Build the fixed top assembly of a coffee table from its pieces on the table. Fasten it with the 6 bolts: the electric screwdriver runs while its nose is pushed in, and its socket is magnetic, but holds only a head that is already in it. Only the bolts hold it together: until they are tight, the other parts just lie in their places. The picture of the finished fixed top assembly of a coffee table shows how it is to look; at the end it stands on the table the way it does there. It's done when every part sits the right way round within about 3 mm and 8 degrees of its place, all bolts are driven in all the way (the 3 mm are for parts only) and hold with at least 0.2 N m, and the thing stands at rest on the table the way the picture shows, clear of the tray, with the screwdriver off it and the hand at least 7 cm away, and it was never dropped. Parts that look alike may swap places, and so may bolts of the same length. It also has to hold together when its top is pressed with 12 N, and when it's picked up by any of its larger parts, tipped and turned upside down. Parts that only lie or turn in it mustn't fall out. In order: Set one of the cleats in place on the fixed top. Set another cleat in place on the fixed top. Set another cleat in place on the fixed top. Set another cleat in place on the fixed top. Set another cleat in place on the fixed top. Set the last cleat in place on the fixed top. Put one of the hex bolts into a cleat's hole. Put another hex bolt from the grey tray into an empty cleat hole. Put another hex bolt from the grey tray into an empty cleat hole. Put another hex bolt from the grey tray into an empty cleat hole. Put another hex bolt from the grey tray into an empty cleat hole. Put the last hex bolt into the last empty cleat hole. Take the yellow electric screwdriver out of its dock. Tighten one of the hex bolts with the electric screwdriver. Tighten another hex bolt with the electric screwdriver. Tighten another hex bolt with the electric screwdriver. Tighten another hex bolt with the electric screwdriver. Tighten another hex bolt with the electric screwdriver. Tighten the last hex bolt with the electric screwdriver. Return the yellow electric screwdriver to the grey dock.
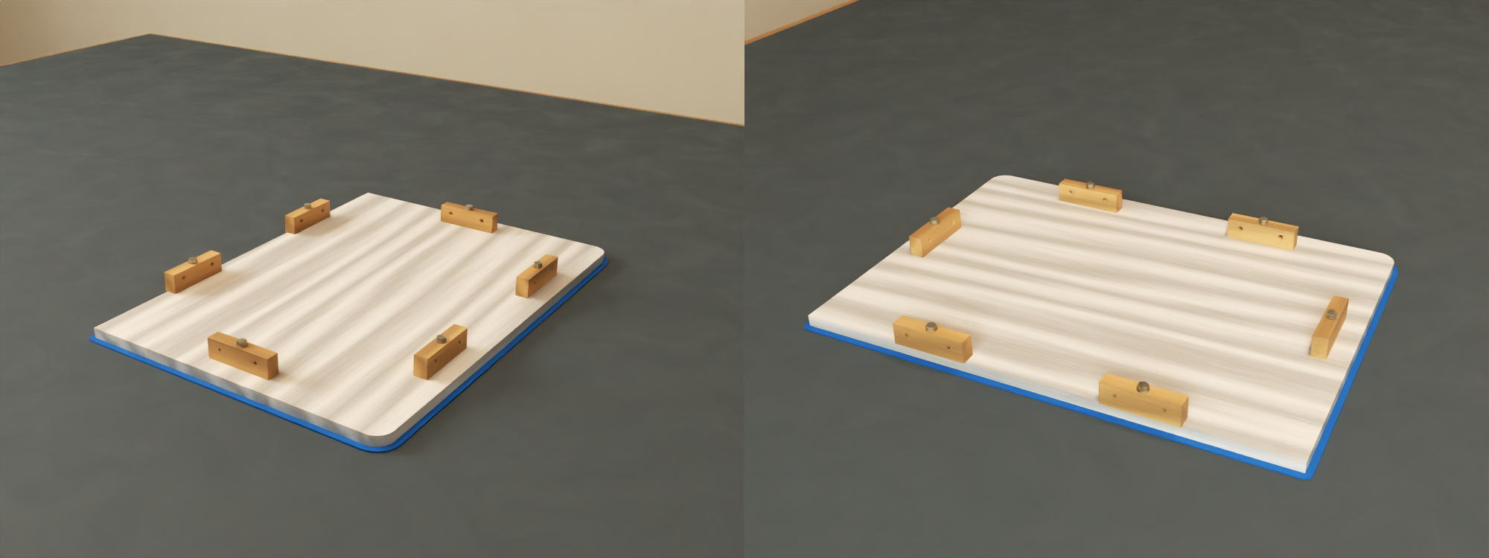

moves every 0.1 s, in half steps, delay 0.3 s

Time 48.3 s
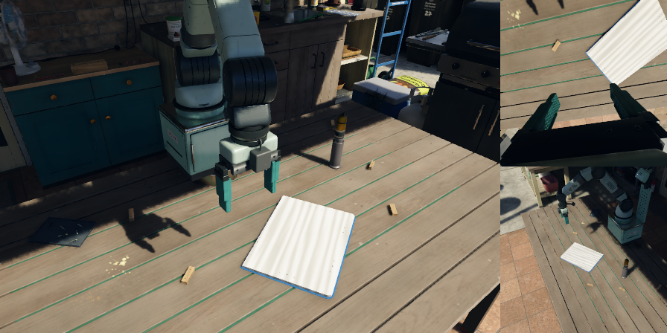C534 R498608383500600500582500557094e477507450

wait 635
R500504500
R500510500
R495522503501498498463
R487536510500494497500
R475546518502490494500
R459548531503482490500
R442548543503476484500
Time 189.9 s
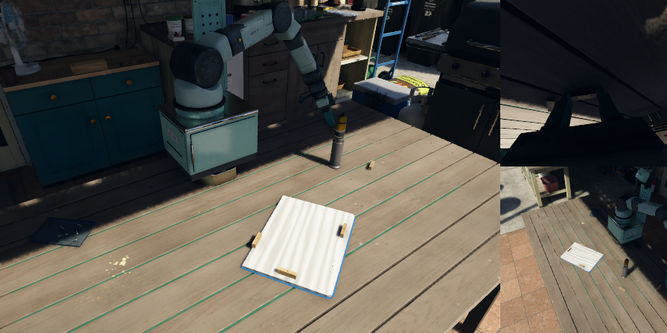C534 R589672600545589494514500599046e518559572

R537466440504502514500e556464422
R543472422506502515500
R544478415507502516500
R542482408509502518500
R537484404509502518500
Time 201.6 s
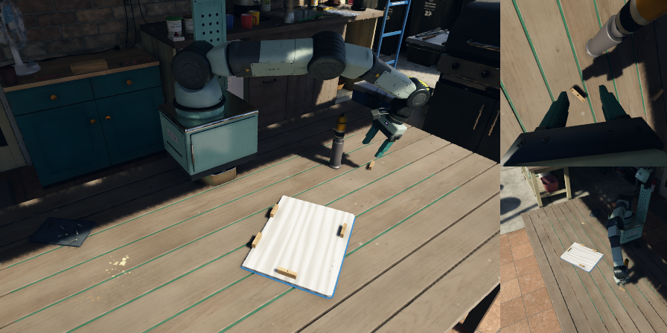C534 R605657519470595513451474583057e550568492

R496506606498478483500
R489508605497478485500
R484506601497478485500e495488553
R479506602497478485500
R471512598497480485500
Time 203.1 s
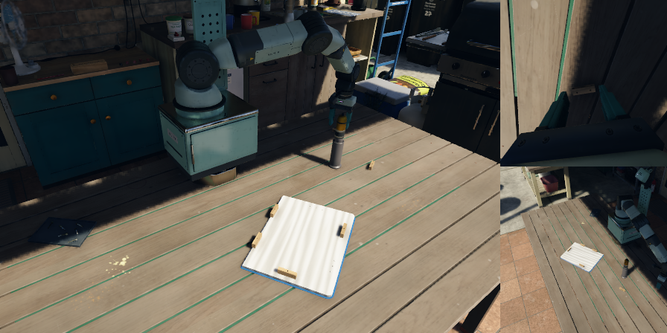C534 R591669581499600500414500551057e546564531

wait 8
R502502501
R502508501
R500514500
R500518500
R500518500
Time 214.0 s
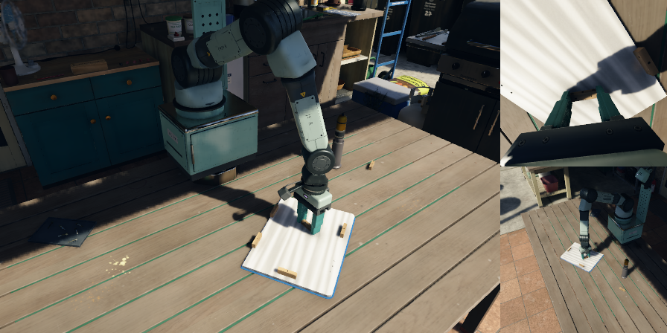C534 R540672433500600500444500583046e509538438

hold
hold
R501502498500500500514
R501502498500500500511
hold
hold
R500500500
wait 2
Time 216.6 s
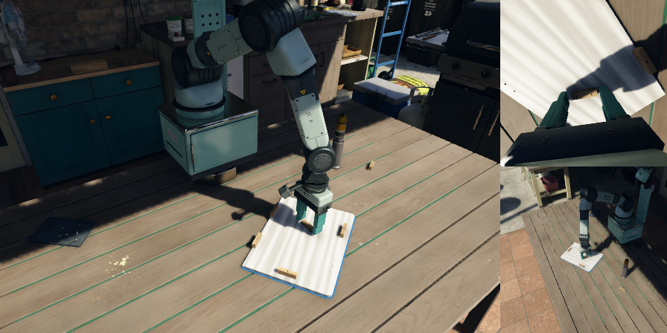C534 R540669433498600499444500583057e509536440

R500488500483500527500
R498490499482500529500
R500490500480500530500
R500492500480500530500
R502494501480500530500
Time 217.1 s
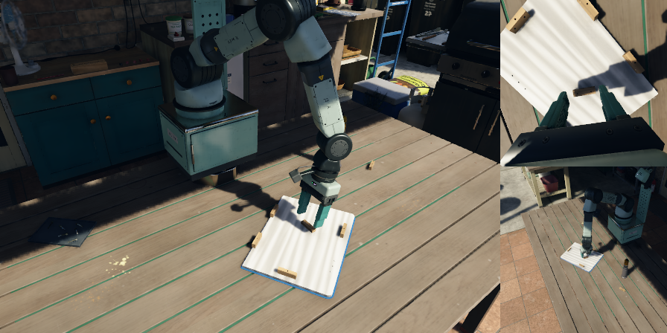C534 R540664433474595483444500583057e520535451

R503496500480500530500
R500498500480500530500
R500498500480500530500
R500498500480500530500
R500500500480498530500
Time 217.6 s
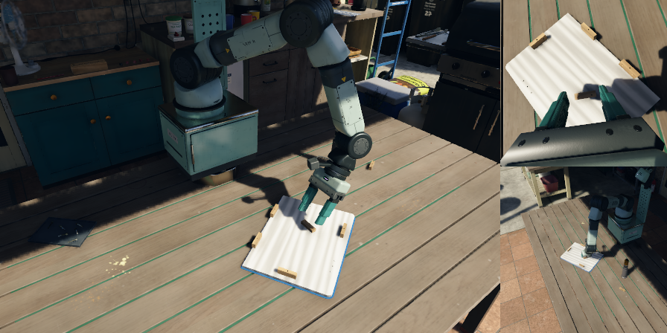C534 R540663433451581468444499583057e532543462

R500502500480498528500
R502502501483500524500
R500502500486500520500
R500504500489500517500
R500506500493500512500
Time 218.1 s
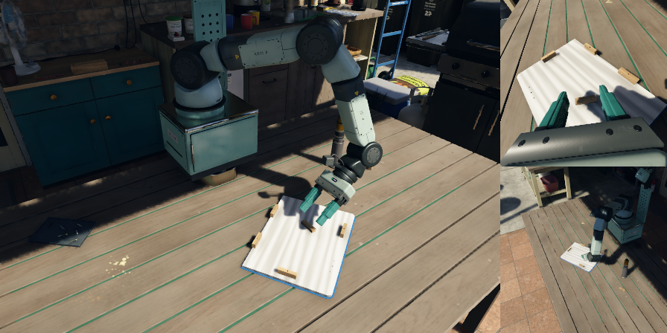C534 R540663433433559455444500583057e542557471

R500508500
R500506500499500502500
hold
hold
hold
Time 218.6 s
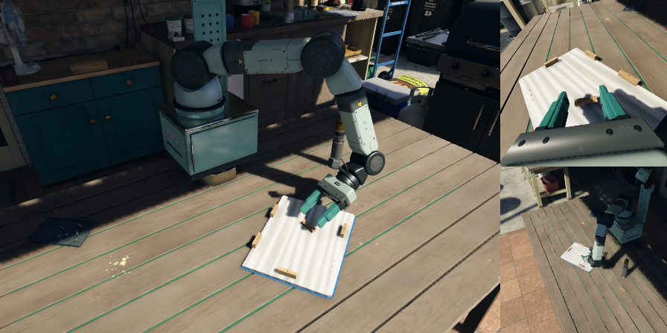C534 R540665433428550452444500583057e545564473

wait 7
R500506500
R500512500
R500516500
R499516502
R500514500
R503512500
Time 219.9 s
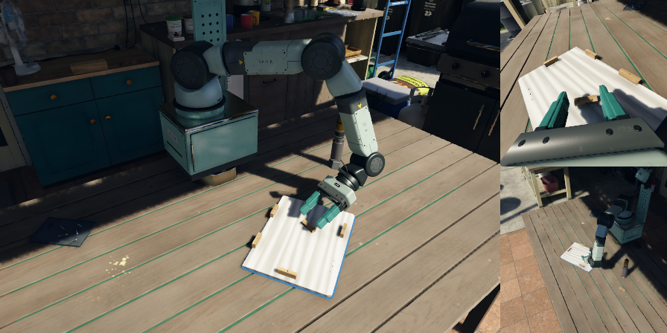C534 R540667433428550452444500583057e545566473

R500510500
R499506502
R500502500
R500500500500500500460
R500500500500500500460
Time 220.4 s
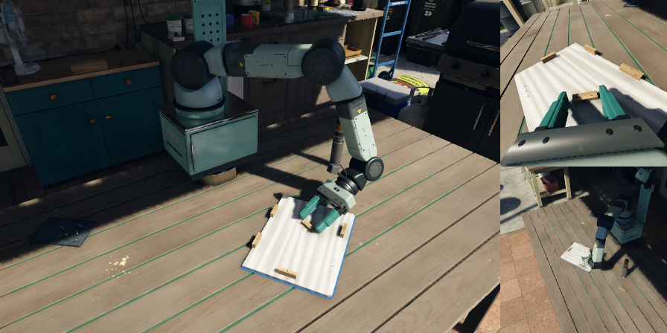C534 R540670433428550452444500583057e545568473

R500500500500500500460
R500500500500500500490
R500500500500500500490
R500500500500500500490
hold
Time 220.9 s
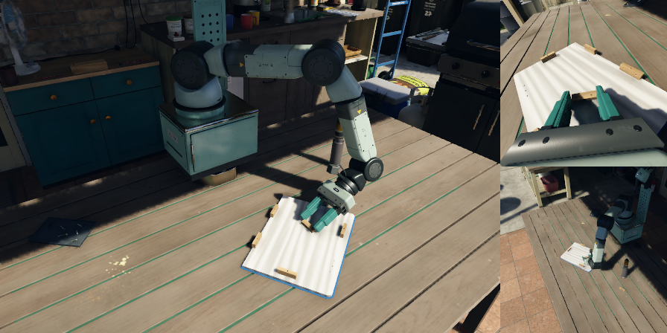C534 R540670433428550452444500583046e545568473

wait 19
R500494500
R500488500501500498500
R502482501505498497500
R503480505512498492500e486458483
R505480509519498487500
R504482511524498486500
R505486512527496483500
R507488514529496480500
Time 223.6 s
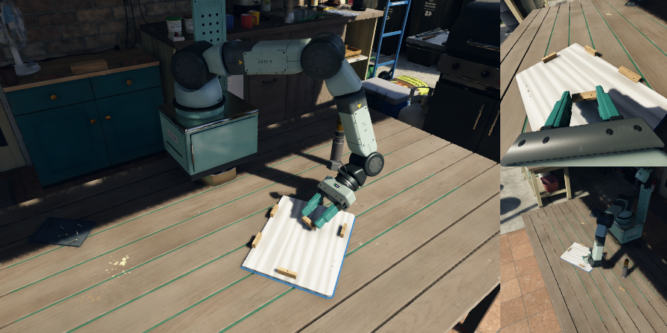C534 R540666434431556454443497582046e542560470

R506492515531496478500
R506494515531494478500
R507494514531492478500
R507496514531492478500
R506496515529494477500
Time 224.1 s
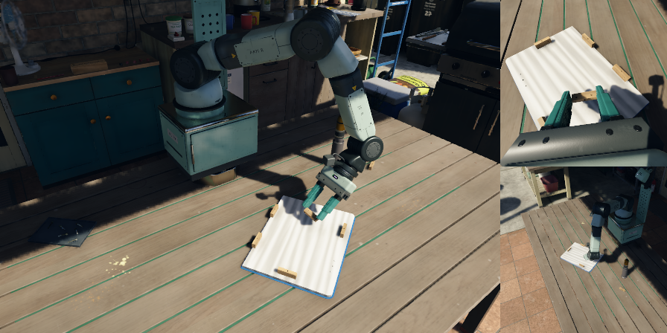C534 R542663438444577469438486577046e533546462

R506498515529494477500
R507498514529492477500
R506500515527492476500
R506500515526492475500
R507502514526490475500
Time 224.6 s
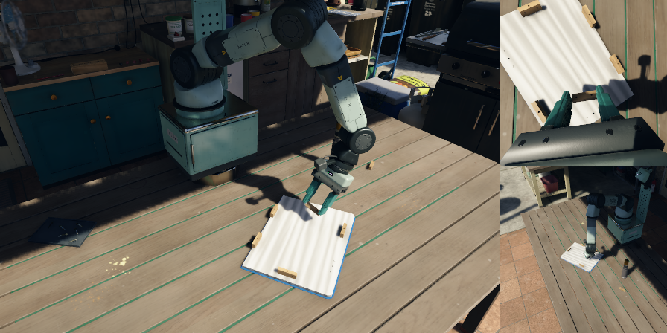C534 R544662442463592490429479567046e521538450

R507502514526492475500
R506502515526492475500
R506504515526490475500
R506504515524492473500
R506506515526492472500
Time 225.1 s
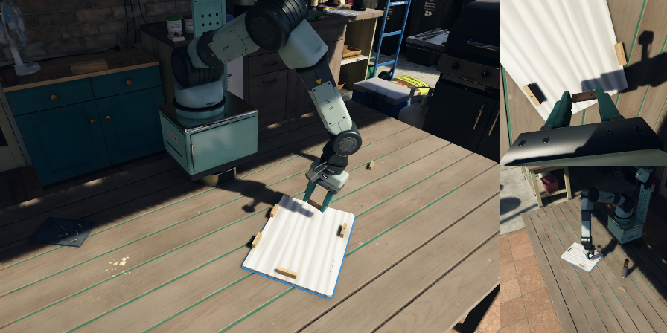C534 R545662446487598514418482555046e506537437

R506508515523492472500
R507510514522492474500
R507512514522492474500
R505514509518494478500
R504518508512496482500
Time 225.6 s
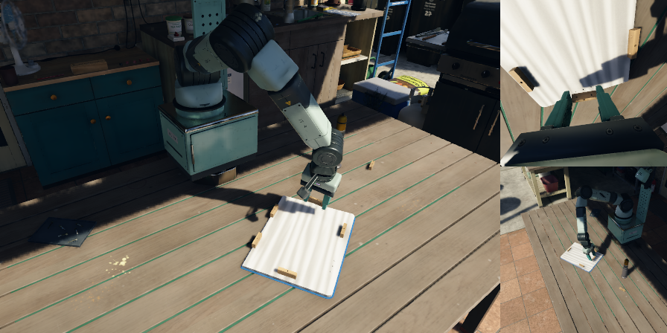C534 R547663450507594533411491545046e489547423

R503520505507498488500
R500518503505498494500
R500512500
hold
hold
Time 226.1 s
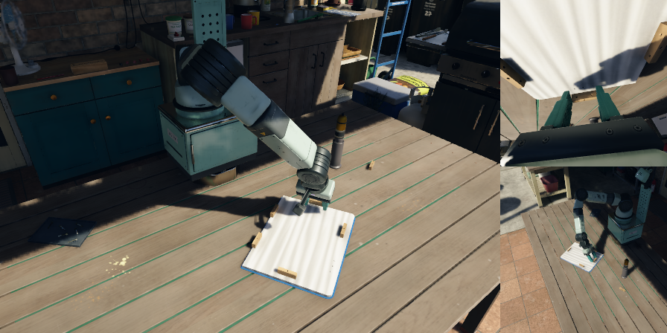C534 R548668452520587546409500540046e479560417

hold
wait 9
R500502500
R500506500
R500506500
R502504501
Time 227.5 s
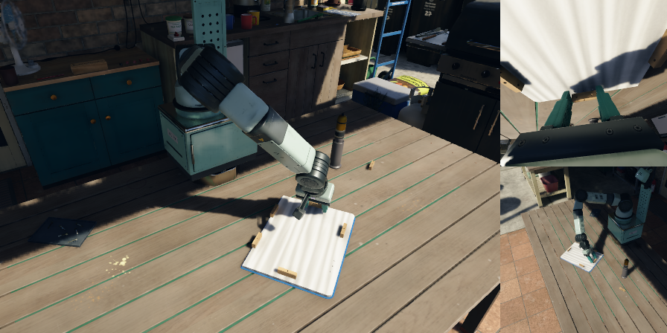C534 R548669452520586546408500540046e480560416

R502504501
R500504500
hold
R498504499
hold
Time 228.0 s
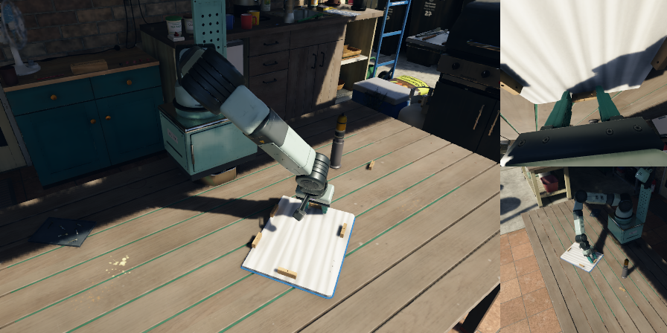C534 R548670452520586546408500540046e480561416

R500502500
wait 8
R500500500500500500515
R500500500500500500511
hold
hold
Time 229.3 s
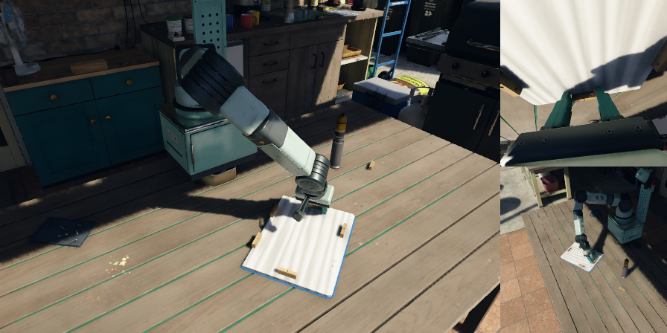C534 R548671452520586546408500540046e480562416

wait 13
R500498500
R500492500
R503480503498498499500
R508466509497496497500
R516460518494490498500
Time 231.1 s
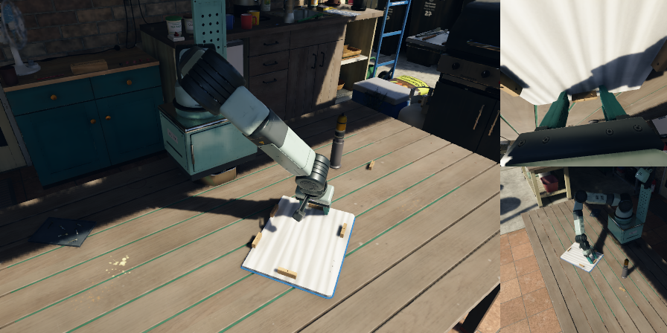C534 R548670452520586546408500540057e480561416

R530462530489482494500
R541468539486476491500
R547474546484472492500
R548480549484468492500
R548486549484468492500
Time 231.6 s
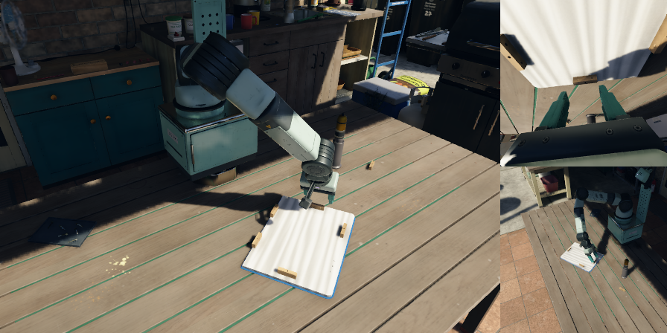C534 R553662457519588543405506530057e486552421

R550488549482470493500
R550492546484470495500
R549494548484468495500
R549494548484468495500
R549496548484468495500
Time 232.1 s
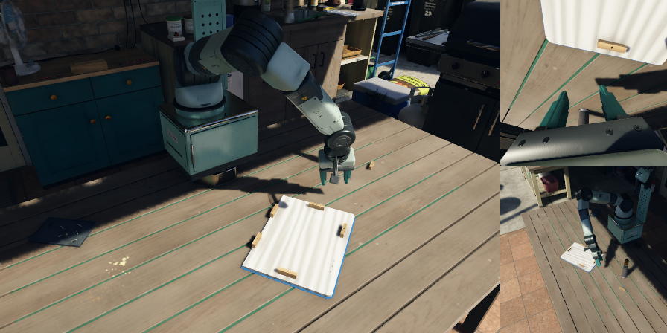C534 R566657471514593533401515500057e505545432

R549498548485466496500e554506542
R549500548485466496500
R551500552486466499500
R551502552486468499500
R548504549486468499500
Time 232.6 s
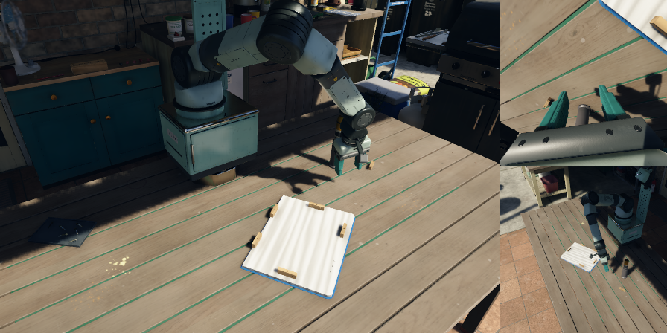C534 R579656484510597523407517467057e520545445

R548504549486466499500
R549506551487466500500
R548510549489468501500
R549512551489466501500
R549516548487466503500
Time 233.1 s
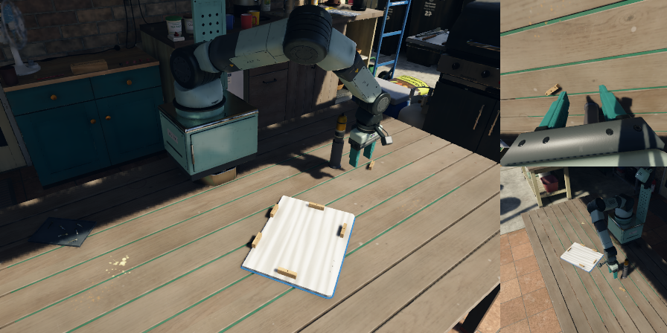C534 R594657499505599512424511435057e534550459

R545522542487468503500
R540530540490472502500
R528536528494482501500
R517536517496488499500
R509530508
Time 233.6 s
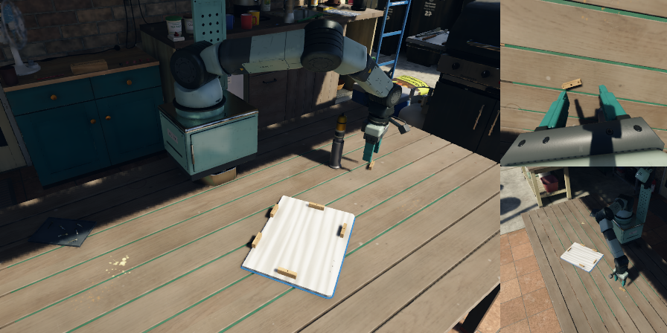C534 R605661511500600503445502416057e545562475

R503518503
R500508500
hold
hold
hold
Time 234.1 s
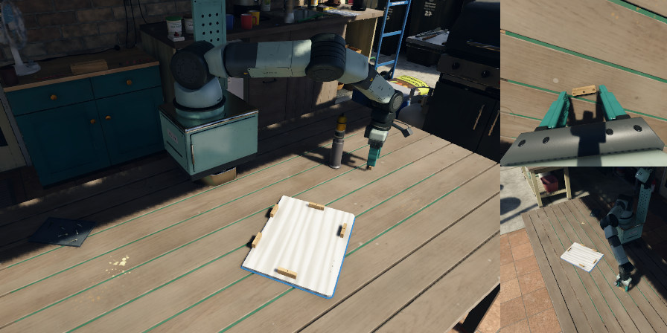C534 R608669514500600500452500412057e547568480

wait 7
R500504500
R500508500
R500514500
R500516500
R500516500
